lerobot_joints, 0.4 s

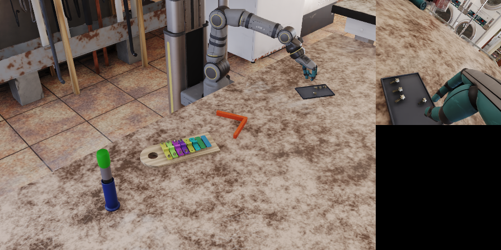R joints -14 -4 5 105 -2 41 23, 476 160 77, -1 21 -98, 100 1 0, 5, tips 13 26 105, 13 52 106, 5 37 62. Torso joints 260. Base. Camera 1354 -1260 967, -63 52 -58, 65 76 -3
{"j1.pos": -14.0, "j2.pos": -3.7, "j3.pos": 4.7, "j4.pos": 104.6, "j5.pos": -2.3, "j6.pos": 40.5, "j7.pos": 23.5, "grip.pos": 6, "thumb_x.pos": 12.7, "thumb_y.pos": 26.5, "thumb_z.pos": 105.0, "index_x.pos": 13.2, "index_y.pos": 51.6, "index_z.pos": 105.7, "middle_x.pos": 5.1, "middle_y.pos": 36.6, "middle_z.pos": 62.2, "t1.pos": 260.1, "forward.pos": 0.0, "left.pos": 0.0, "turn_left.pos": 0.0}

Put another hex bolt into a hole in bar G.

{"j1.pos": -13.6, "j2.pos": -4.3, "j3.pos": 4.0, "j4.pos": 105.3, "j5.pos": -1.1, "j6.pos": 40.4, "j7.pos": 21.7, "grip.pos": 7, "thumb_x.pos": 12.5, "thumb_y.pos": 26.6, "thumb_z.pos": 105.0, "index_x.pos": 12.7, "index_y.pos": 51.9, "index_z.pos": 105.8, "middle_x.pos": 5.1, "middle_y.pos": 36.5, "middle_z.pos": 61.5, "t1.pos": 260.1, "forward.pos": 0.0, "left.pos": 0.1, "turn_left.pos": 0.0}
